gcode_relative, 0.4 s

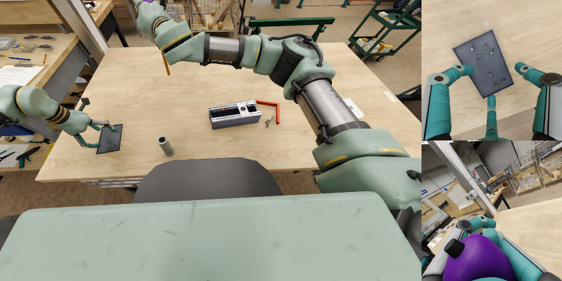R 651 177 394, 87 50 -3, 20 -40 -90, 9, tips 0 0 136, -14 -8 56, 18 -12 84. L 436 454 57, 13 -18 -97, 24 -95 21, 81, tips 0 54 147, 39 -22 146, -41 -24 146. Base. Camera 92 0 576, 49 -3 -87, -5 -100 0

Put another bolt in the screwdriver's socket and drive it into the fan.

T1 G91 G1 X0.0 Y0.0 Z0.0 A0.0 B0.0 C0.0 S0.0
T2 G91 G1 X-7.1 Y-3.0 Z-14.2 A6.1 B5.9 C27.7 S46.0
T2 M100 (thumb) 0.0 -13.8 -8.0
T2 M100 (index) -12.0 6.9 -9.6
T2 M100 (middle) 12.8 7.2 -10.8
